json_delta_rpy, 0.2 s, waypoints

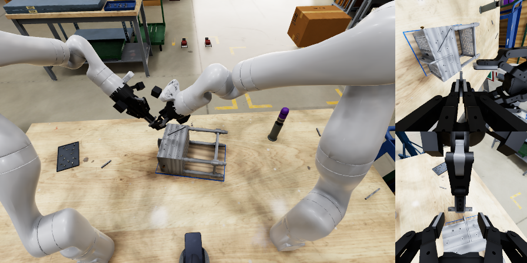R 426 102 286, 30 64 -71, 91 -43 0, 63. L 444 144 274, -31 -64 -70, -30 -64 71, 4. Camera -84 -5 821, 63 -4 -77, -7 -100 0

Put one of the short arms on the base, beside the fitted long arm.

{"right": {"position": {"x": 5.5, "y": 13.5, "z": -9.9}, "rotation": {"roll": 0.3, "pitch": 0.0, "yaw": 0.1}, "grip": 0.73}, "left": {"grip": 0.00}}
